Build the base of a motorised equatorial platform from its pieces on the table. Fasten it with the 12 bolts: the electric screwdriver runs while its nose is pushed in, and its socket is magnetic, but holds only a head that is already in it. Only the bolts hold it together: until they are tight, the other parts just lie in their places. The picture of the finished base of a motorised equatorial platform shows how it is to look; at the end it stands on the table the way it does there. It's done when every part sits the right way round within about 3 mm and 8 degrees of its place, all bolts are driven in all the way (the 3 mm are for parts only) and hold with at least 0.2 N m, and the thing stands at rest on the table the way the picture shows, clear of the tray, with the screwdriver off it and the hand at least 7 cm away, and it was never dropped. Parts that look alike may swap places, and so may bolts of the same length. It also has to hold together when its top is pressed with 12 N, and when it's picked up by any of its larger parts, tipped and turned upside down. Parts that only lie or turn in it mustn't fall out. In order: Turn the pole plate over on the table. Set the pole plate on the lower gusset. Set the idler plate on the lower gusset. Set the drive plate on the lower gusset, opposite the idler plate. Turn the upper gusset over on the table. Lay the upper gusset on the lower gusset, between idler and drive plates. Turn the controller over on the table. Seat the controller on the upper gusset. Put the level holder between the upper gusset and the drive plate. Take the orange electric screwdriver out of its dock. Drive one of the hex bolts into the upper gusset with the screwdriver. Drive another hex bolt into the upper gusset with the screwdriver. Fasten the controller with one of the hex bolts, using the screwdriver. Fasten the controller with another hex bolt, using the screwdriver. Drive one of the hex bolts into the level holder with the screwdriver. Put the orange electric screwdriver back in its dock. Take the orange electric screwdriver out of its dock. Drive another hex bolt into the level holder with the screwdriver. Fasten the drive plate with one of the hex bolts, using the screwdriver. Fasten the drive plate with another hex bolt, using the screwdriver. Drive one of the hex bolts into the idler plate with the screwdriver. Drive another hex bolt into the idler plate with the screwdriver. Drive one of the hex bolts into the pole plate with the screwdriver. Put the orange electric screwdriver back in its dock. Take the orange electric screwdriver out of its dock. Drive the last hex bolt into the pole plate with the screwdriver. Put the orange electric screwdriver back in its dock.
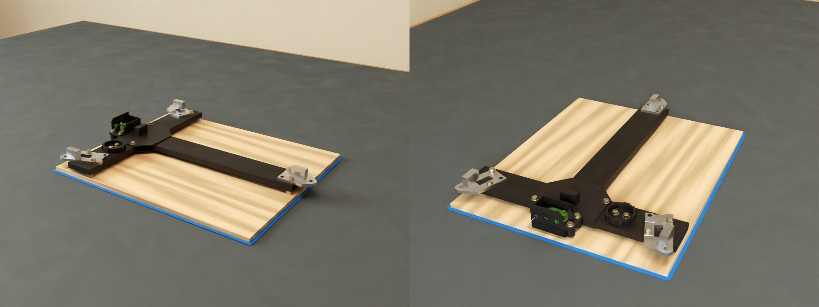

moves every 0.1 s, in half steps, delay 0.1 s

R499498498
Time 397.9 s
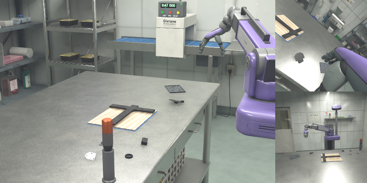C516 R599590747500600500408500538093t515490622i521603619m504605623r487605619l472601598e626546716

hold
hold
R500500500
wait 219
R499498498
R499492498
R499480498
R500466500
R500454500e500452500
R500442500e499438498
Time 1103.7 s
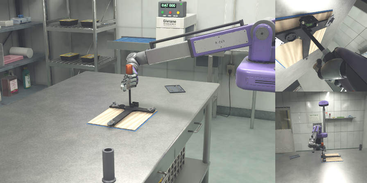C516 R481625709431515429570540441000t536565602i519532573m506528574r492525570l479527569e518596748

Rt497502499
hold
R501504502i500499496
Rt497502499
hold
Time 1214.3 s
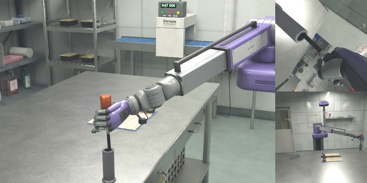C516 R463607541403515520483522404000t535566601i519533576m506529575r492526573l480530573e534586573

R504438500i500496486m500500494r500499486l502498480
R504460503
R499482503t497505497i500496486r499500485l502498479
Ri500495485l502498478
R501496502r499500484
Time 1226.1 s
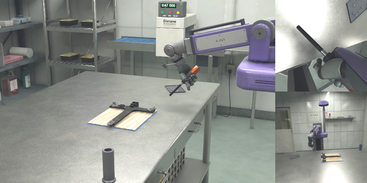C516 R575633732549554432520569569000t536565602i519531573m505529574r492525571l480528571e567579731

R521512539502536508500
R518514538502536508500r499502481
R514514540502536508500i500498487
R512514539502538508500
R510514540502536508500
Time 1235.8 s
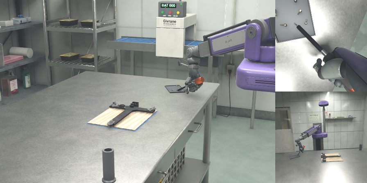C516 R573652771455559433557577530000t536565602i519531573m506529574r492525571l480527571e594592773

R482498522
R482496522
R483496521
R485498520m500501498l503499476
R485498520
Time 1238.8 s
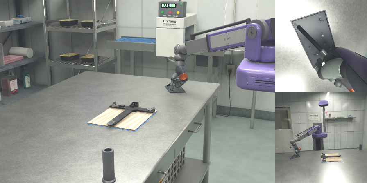C516 R554651792445559441561577519000t536565602i519531573m506529574r491525571l480527571e579592792

Rr500503482
hold
hold
hold
Rm499500498
hold
hold
hold
hold
hold
Rm501500498
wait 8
Ri501499492
hold
hold
hold
Rt499503498
hold
hold
Rm499500498
hold
hold
hold
hold
Ri500498493
Rm501500498
hold
hold
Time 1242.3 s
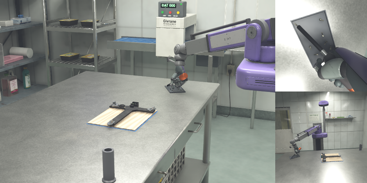C516 R554651792445559441561577519000t536565601i519531574m506529574r492525571l480527571e579592792

hold
hold
Rt498503499
Rl503499476
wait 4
Rl502499476
hold
Rm499500498
hold
hold
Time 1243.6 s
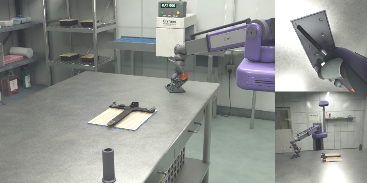C516 R554651792445559441561577519000t536565602i519531574m505529574r492525571l480527571e579592792

hold
Rt498503498
hold
Rm501500498
hold
hold
Rr499502482
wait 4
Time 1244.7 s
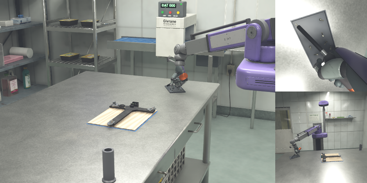C516 R554651792445559441561577519000t536565602i519531574m506529574r491525571l480527571e579592792

hold
hold
Rr500502482
Ri500499492
hold
Rm499500498
Rt498503498
hold
Rl503499476
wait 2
Rm501500498
R502492499500500500500t498503499
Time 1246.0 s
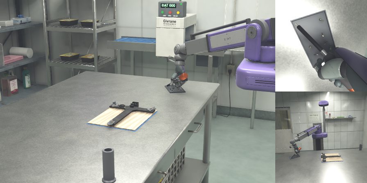C516 R554651792445559441561577519000t536566601i519532573m505529574r492525571l480527571e579592792

R502482499499500503500
R501474497498502505500i501498493
R500478500495506513500l502499476
R501484502491508522500
R503484501489510528500
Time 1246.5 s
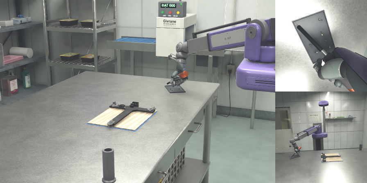C516 R553647792439553441556582515000t536565602i519531574m506529574r492525571l480527571e581590792

R504484498488510530500
R505490497487512533500
R505496497488512530500
R504498500488510526500
R503502501492506520500
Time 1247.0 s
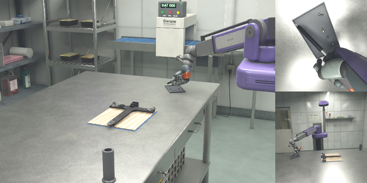C516 R553644792422526444531595500000t536565602i519531574m506529574r492525571l480527571e594595794

R503512501496504511500
R502514499
R501508497
R501502497500500500500m499500497
Rl503499476
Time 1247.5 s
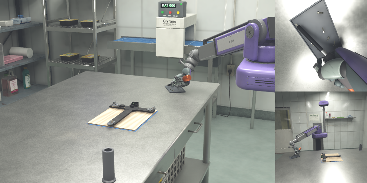C516 R553646792419518445524597497000t536565602i519531574m506529574r492525571l480527571e598601795

hold
hold
Rr500503482
hold
Rt499503498m501500498
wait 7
Rt498503499
Rl502499476
hold
hold
Rm499500498
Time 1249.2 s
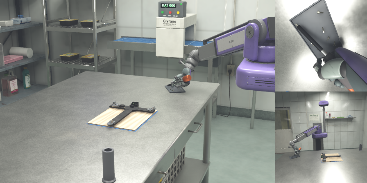C516 R553646792419517445523597496000t536565602i519531573m505529574r492525571l480527571e598601795

hold
hold
Ri500499493
hold
hold
Rm501500498
hold
Rl503499476
hold
hold
hold
Rt498503498
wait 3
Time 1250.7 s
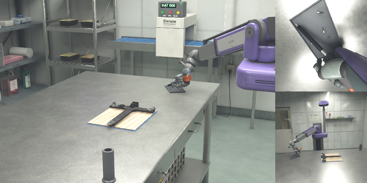C516 R553646792419517445523597496000t536566601i519531573m505529574r492525571l480527571e598601795

Rt498503498
hold
Ri501498493m499500498
hold
Rr499502482
hold
hold
Rl502499476
Rm501500498
hold
Rt499503499
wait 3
Rr500503482
hold
Ri500499493l503499476
hold
hold
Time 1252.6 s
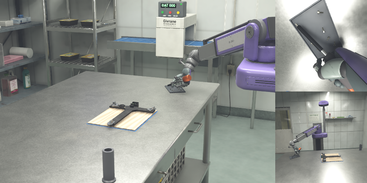C516 R553646792419517445523597496000t536565602i519531573m505529574r492525571l480527571e598601795

hold
Rm499500498
Rt498503498
hold
hold
hold
Rt498503499
Rm501500498
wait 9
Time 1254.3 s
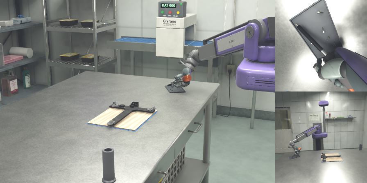C516 R553646792419517445523597496000t536565602i519531573m506529574r492525571l480527571e598601795

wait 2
Rm499500499
hold
Ri501498494
hold
R504498500503496496500t498503498
R512500501505490491500
R516502501509480487500m501500498l502499476
R523506502512474483500
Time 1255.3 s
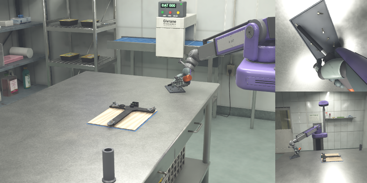C516 R554647792421520442526597499000t536565602i519531574m505529574r492525571l480527571e598601796

R527506505514470482500
R526504508516468482500
R525502510516468482500
R525504510515468480500
R525504510513470481500
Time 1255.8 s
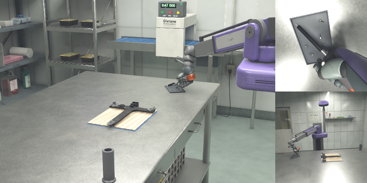C516 R562649793443538427537591519000t536565602i519531574m506529574r492525571l480527571e593597800

R520502510513474485500
R512500507508482489500
R502502504504490494500
R495504503503498496500l503499476
R489502501502506499500i500499493
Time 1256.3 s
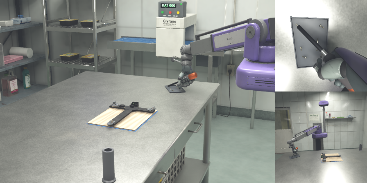C516 R566651796462549421542585533000t536565602i519531574m506529574r492525571l480527571e587595802

R485498496502512499500
R481496493501518497500
R478496491499522498500m499499497
R476498491500522500500
R479498492500520500500
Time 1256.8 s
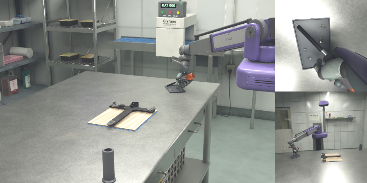C516 R562651795453550427546584529000t536565602i519531573m506529574r492525571l480527571e586595799

R484498499500516500500m500500498
R492498502
R496498502499504498500
R502496499i501499494
R505496497
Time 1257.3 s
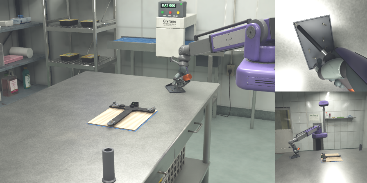C516 R557651795445550433549584523000t536565602i519531573m505528574r492525571l480527571e585595797

R506496495
R506494493
R504492494m501500498
hold
hold
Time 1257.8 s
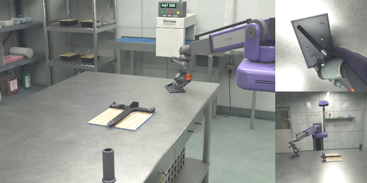C516 R559651794445550433549584523000t536565602i519531573m505529574r492525571l480527571e586594796

hold
Rm500501498
hold
hold
hold
Rt499504498
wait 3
Rm499500498
Rt498503498
hold
hold
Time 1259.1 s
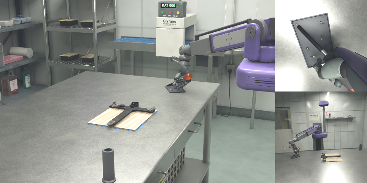C516 R558651794445550433549584523000t536566602i519531573m505529574r492525571l480527571e586594796

Rm500499498
Rt498503499
hold
hold
Rm501500497
hold
hold
hold
Rm500500498
Ri500499494
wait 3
Rl502499477
hold
Rt498503498
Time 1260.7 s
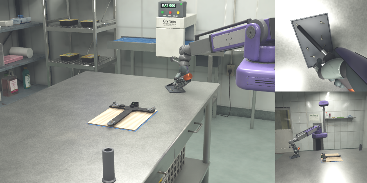C516 R558651794445550433549584523000t536565602i519531573m506529574r492525571l480527571e586594796

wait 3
Ri501499494m499500498
Rl503499476
hold
Rt498502499
hold
hold
Rm501500498
hold
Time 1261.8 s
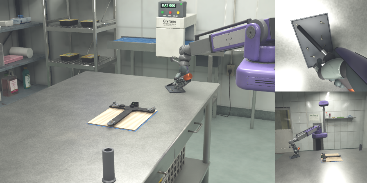C516 R558651794445550433549584523000t536565602i519531573m505529574r492525571l480527571e586594796

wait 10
Rm499501498
hold
hold
Rm500500498
hold
Rt498503499
hold
hold
hold
Rm501500498
hold
hold
Rt499504498m500499498
hold
hold
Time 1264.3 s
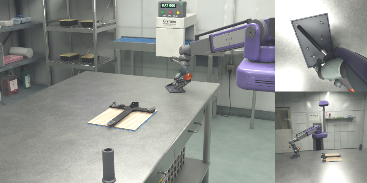C516 R558651794445550433549584523000t536565602i519531573m506529574r492525571l480527571e586594796

hold
hold
Ri500499494
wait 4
R501494497
R496480491t498503497
R486466480499502498500m500500498
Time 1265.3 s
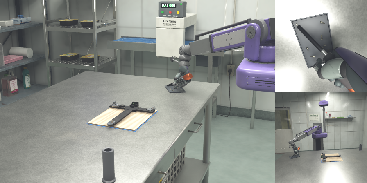C516 R558650793445550433549584523000t536565602i519532573m506529574r492525571l480527571e586594796

R468460460494506496500
R449460444487512495500
R437464433484514494500
R432468426484514494500t498502499
R431470424481516493500t498502500m499501497
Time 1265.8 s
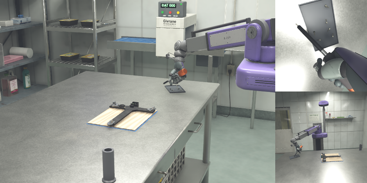C516 R548641782442547433553584512000t536566600i519531573m506529574r492525571l480527571e578587788

R432470426481516493500
R432472426482516495500
R432474426482516495500
R430472427481516493500m500500498
R429470430480516494500i501498495
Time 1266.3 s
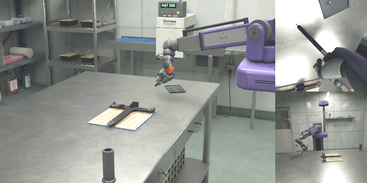C516 R529634762434540436558581490000t536565602i519532573m505529574r492525571l480527571e563584775

R428472428480516494500
R429474430480518494500m501500498
R428474428480518494500
R431474429481518493500
R427476431481516493500
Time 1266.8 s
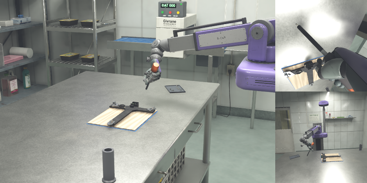C516 R509627743427533440560573467000t536565602i519531574m506529574r492525571l480527571e549583762

R424476432480516494500i501499494
R423476437480518494500
R424476439480518494500m500499498
R426478438480518494500
R425480436480518494500
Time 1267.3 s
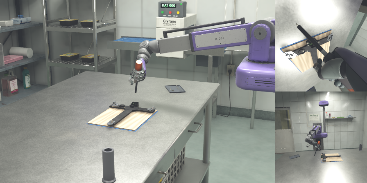C516 R488621725420528447557561446000t536565602i519531573m506529574r492525571l480527571e534582750

R428482437480518494500
R430490442481518493500
R443504450484516494500
R457518461488512497500
R478526477493508499500
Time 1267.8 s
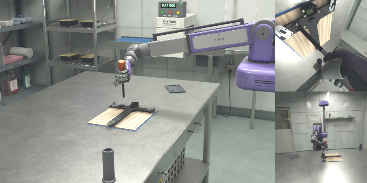C516 R469619709414525456551547428000t536565602i519531573m506528574r492525571l480527571e520585738

R494526492m500500498
Rt498503498
R504502503
Ri500499495
Rl503500477
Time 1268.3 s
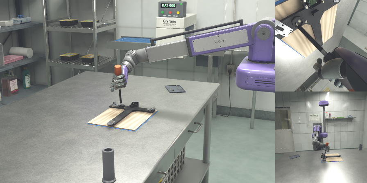C516 R466624706413524458549544425000t536565601i519531573m506529574r492525571l480527571e518590735

R503498501499500498500
hold
hold
Rm499501498
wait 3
Rl502499477
Rm501500498
Ri501499495
hold
hold
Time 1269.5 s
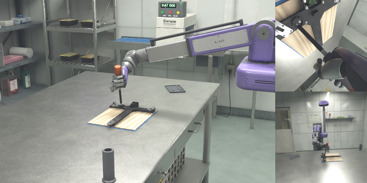C516 R466624706413524458549544424000t536565601i519531574m506529574r492525571l480527571e518591736

hold
Rl503500477
Rm500499498
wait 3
Ri501500495
hold
Rt498503499
hold
Ri501499495
hold
hold
Rm500500498
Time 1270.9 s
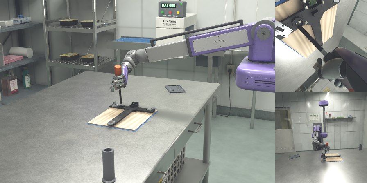C516 R466624706413524458549544424000t536565602i519532573m506529574r492525571l480527571e518591736

hold
hold
hold
Rt499503498
Ri500498495
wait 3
Rt498503499
hold
Rm499501498
hold
hold
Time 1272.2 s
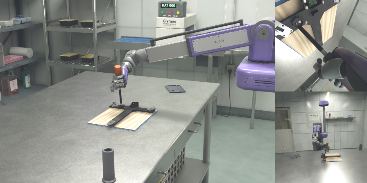C516 R466624706413524458549544424000t536565602i519531573m505529574r492525571l480527571e518591736

Rm500500498
hold
Rl502499478
hold
R501498502m501500498
R501502502i501499495
R501504502
R503502501
R502500499m500499498
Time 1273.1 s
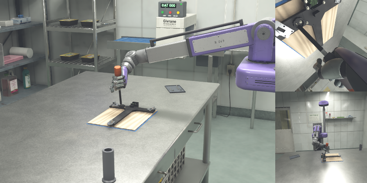C516 R465625706413524458549544424000t536565602i519531574m506529574r492525571l480527571e518591736

R501500497
R501500497l503500477
R501500497
R503498501496500502500
R504496509488500503500
